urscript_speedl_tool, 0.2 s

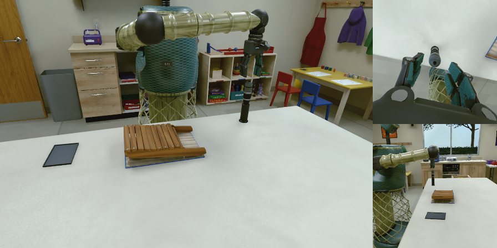R 313 258 1082, 0 100 -1, -97 0 -26, 60. Base. Camera 517, 1 45 89, 100 -2 0

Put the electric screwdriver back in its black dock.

speedl(in_tool([0.000, 0.001, -0.080, 0.00, 0.00, 0.00]), a=5)
rq_move(117)
set_base([0.000, 0.000, 0.00])
